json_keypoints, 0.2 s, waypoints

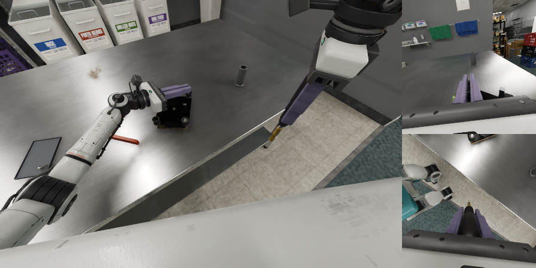R 340 -260 219, 0 0 -100, 79 -62 0, 34. L 643 -37 77, 40 -89 -19, -91 -41 0, 8. Camera 140 -12 482, 55 -9 -83, -17 -99 0
{"right": {"points": [339.5, -260.2, 338.7, 318.6, -243.0, 218.7, 361.3, -276.7, 218.8]}, "left": {"points": [593.9, 70.7, 100.3, 630.0, -42.3, 77.5, 655.1, -31.0, 77.5]}}

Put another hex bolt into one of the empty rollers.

{"right": {"points": [339.8, -260.1, 339.8, 322.7, -246.1, 219.7, 357.6, -273.6, 219.8]}, "left": {"points": [594.9, 70.4, 98.8, 634.4, -41.0, 75.6, 652.6, -32.7, 75.5]}}
